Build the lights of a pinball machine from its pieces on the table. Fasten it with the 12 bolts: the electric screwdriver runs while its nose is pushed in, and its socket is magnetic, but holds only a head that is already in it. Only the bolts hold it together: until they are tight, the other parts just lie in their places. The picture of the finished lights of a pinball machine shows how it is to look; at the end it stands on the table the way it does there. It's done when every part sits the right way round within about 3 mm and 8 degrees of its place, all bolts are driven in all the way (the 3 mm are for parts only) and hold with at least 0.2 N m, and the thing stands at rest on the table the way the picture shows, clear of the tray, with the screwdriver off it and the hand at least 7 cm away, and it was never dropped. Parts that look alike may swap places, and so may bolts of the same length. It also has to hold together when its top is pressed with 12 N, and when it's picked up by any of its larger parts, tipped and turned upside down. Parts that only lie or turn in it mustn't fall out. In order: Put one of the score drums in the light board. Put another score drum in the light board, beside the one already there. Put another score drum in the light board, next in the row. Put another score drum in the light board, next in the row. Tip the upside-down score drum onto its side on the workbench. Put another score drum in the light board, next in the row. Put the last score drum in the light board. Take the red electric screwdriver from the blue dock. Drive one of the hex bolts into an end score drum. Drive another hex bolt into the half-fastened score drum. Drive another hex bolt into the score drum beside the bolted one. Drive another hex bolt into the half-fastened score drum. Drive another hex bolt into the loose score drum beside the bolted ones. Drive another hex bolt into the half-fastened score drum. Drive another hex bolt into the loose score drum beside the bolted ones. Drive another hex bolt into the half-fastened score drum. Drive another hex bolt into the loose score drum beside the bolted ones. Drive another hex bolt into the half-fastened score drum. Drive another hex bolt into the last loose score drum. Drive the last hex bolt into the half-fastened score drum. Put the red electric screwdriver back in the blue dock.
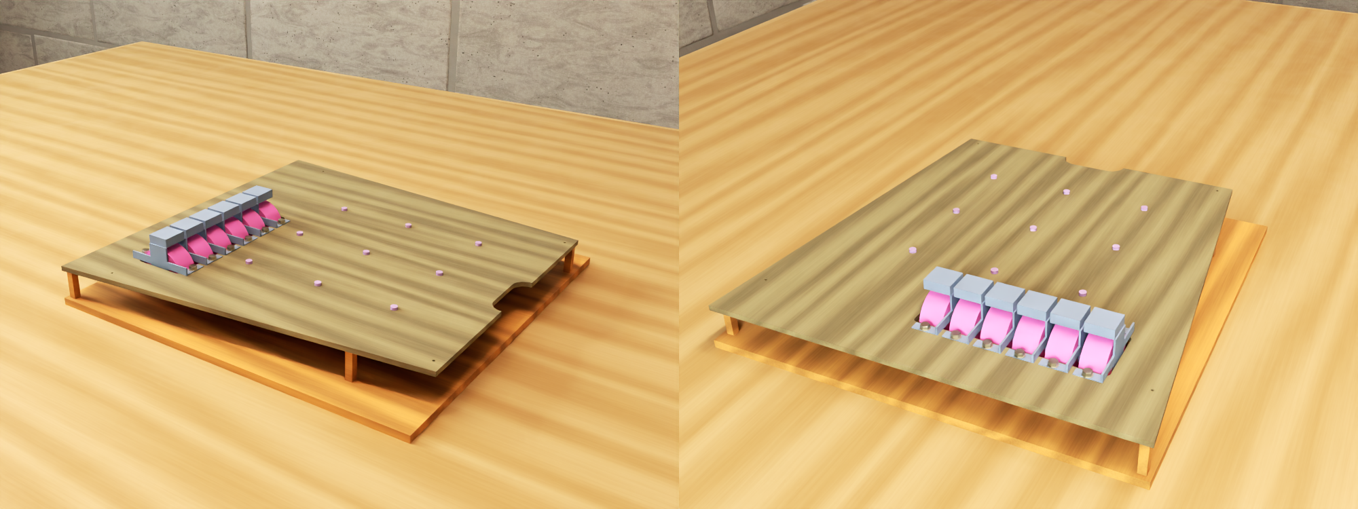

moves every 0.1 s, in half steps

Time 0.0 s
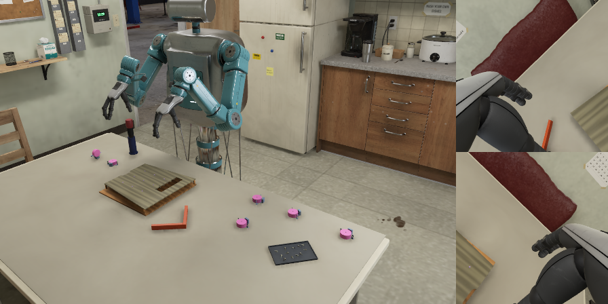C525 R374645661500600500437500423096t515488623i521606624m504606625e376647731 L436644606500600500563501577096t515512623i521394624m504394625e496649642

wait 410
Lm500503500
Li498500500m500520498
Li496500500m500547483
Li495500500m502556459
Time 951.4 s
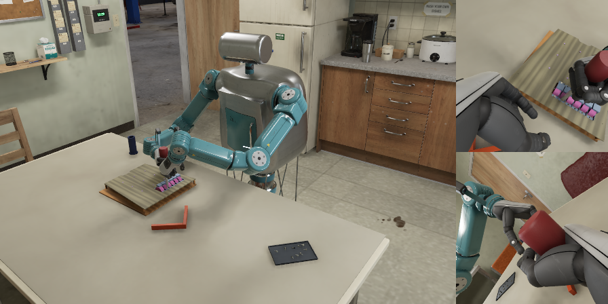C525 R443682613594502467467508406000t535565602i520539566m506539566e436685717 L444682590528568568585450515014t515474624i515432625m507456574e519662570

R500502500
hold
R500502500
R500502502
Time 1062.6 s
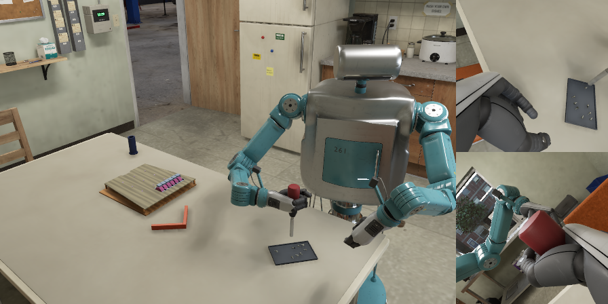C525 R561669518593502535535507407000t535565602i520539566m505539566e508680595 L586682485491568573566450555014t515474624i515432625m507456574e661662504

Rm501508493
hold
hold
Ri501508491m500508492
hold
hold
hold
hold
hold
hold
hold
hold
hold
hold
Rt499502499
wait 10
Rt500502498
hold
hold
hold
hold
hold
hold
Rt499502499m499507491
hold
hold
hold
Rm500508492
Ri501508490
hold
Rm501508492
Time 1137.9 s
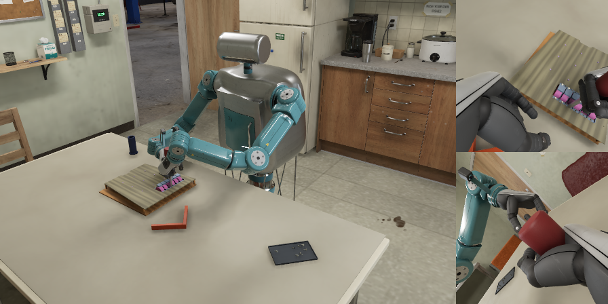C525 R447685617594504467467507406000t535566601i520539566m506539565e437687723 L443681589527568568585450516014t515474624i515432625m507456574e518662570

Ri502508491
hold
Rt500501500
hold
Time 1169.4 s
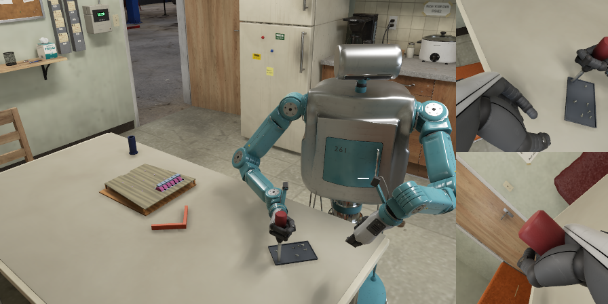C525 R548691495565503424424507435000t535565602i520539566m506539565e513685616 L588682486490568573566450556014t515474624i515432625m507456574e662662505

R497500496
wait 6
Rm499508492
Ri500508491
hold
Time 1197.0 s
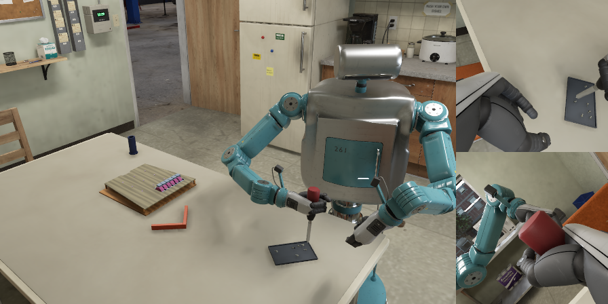C525 R576670512598505519519505402000t535565602i520539566m506539565e503673595 L587682485490568573566450556014t515474624i515432625m507456574e662662505

R500486486509506490500
Rt499502498
hold
hold
Ri501509492
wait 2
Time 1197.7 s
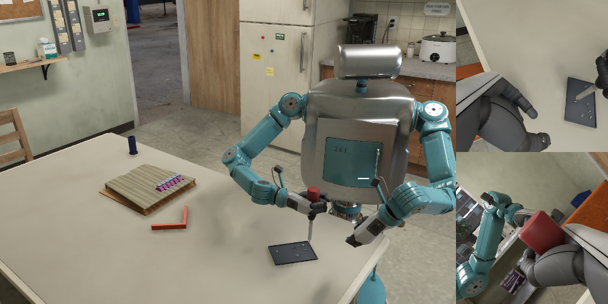C525 R576669511598502518518507402000t535566601i520539567m505539565e503674595 L587682485490568573566450556014t515474624i515432625m507456574e662662505

hold
Rm499508492
R500498500t499501500
hold
Ri502508491m500508492
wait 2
Rt500502499
Rm501508492
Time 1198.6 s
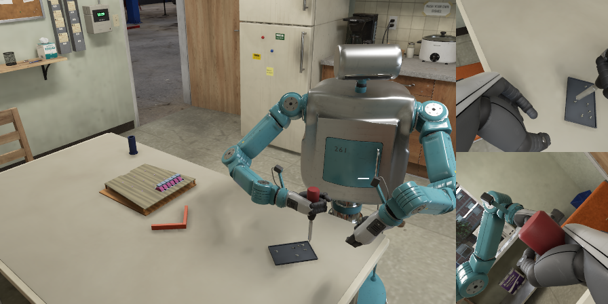C525 R576669511598502518518507402000t535565602i520539566m505539565e503674595 L587682485490568573566450556014t515474624i515432625m507456574e662662505

hold
hold
hold
hold
Ri501508491
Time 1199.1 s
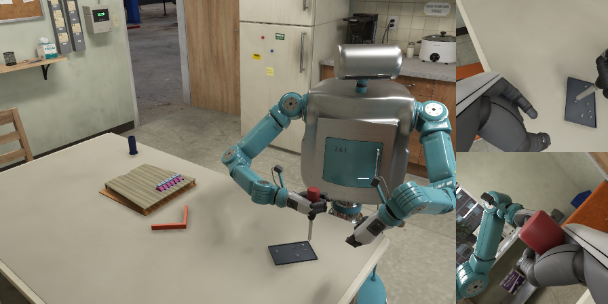C525 R576669511598502518518507402000t535565602i521539566m506539565e503674595 L587682485490568573566450556014t515474624i515432625m507456574e662662505

hold
B499496497
B497486491
B494473483
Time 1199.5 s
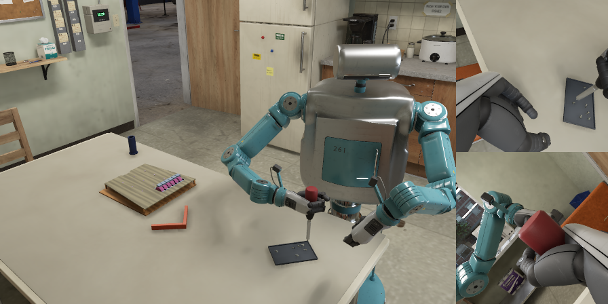C525 R573669512599502517517507402000t535565602i520539566m506539565e501674598 L585682487491568573567450555014t515474624i515432625m507456574e659662506

B490461476
Rt499502498i500508491 B488452470
Rm499508492 B486445466
B485442463
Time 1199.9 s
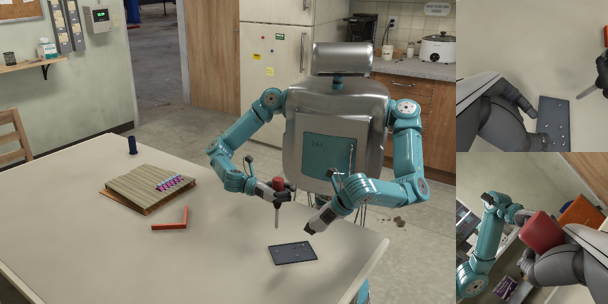C525 R547669529600502508508507401000t535566601i520539566m505539565e483673620 L556682503497568574571450549014t515474624i515432625m507456574e632662515

B484441463
B485443464
B487448467
Ri502508491m501508492 B489455471
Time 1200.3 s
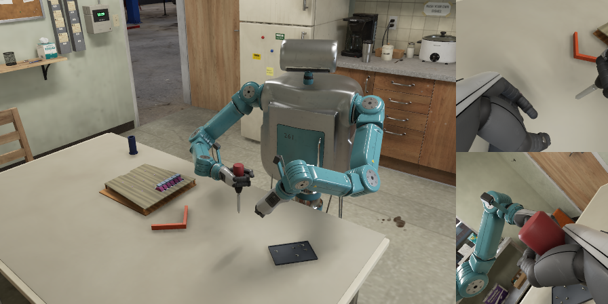C525 R517669553600502497497506400000t534566601i520539566m505539565e464673651 L523681526506568573576450541014t515474624i515432625m507456574e600662530

B491465477
Rt499501500 B494477485
B497489493
B500494496
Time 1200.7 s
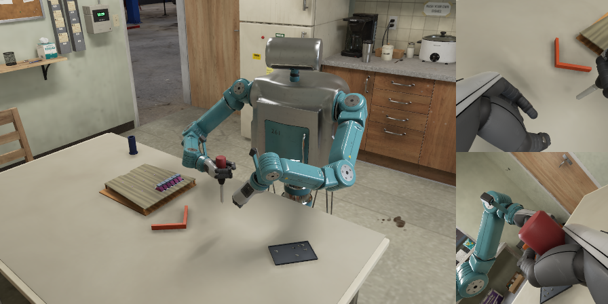C525 R504669565600502492491506401000t534565602i520539566m506539565e456673665 L509681538510568573578450537014t515474624i515432625m507456574e587662538

B501487492
B501473484
B501460476
B501450470
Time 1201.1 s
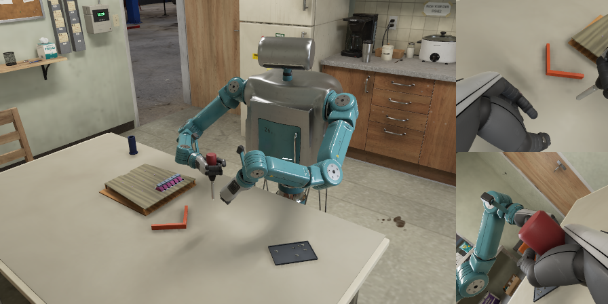C525 R492669574599502487487507401000t534565602i520539566m506539565e449674676 L496682546512568572580450533014t515474624i515432625m507456574e573662543

B501443466
B501439464
B500438463
B500440464
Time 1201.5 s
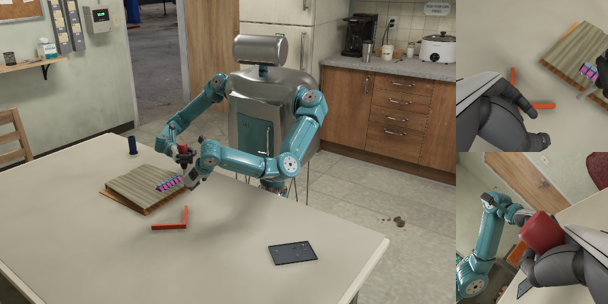C525 R463669598597502476476507403000t534565602i520539566m506539565e431673705 L463682571521568571583450524014t515474624i515432625m507456574e540662559

B501445467
B501452471
B501462477
Rt499502499 B500474484
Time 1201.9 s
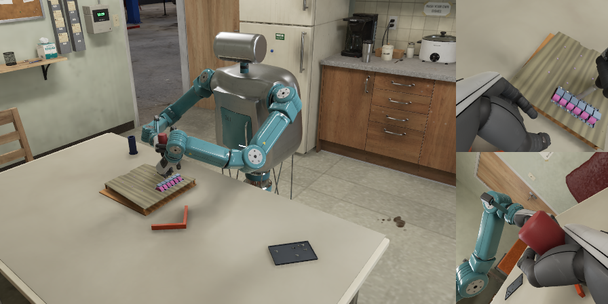C525 R441669621595502468468506406000t534565602i520539566m506539565e419673730 L439682594527568568585449517014t515474624i515432625m507456574e514662575

B500486491
hold
hold
Ri501508491
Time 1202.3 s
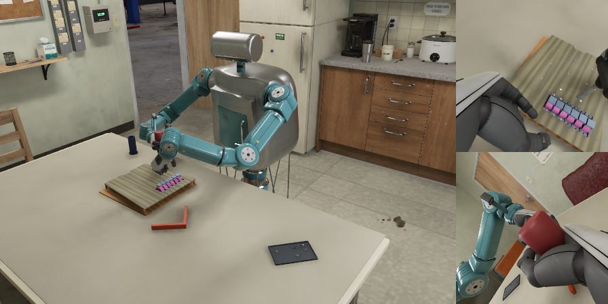C525 R438669625594502466466507406000t534565602i520539566m506539565e417674734 L435682597528568568585450515014t515474624i515432625m507456574e510662577

Rt500502498
hold
hold
hold
R500498500500500502500m499508492
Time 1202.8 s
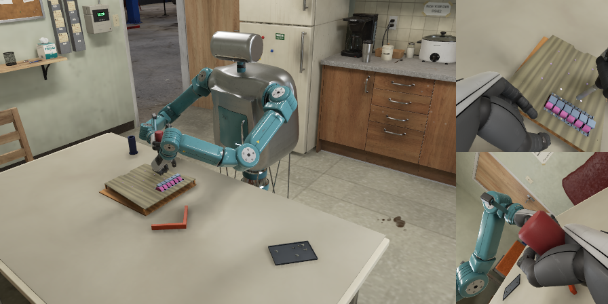C525 R438669625594502466466507406000t535566601i520539566m506539565e417674734 L435682597528568568585450515014t515474624i515432625m507456574e510662577

hold
hold
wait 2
Rt499501500m501508492
hold
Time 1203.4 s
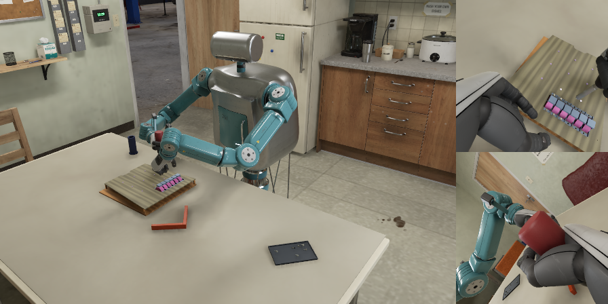C525 R438669625594502466466506406000t535565602i520539566m505539565e417673734 L435682597528568568585450515014t515474624i515432625m507456574e510662577

hold
hold
hold
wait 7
Rt499502499
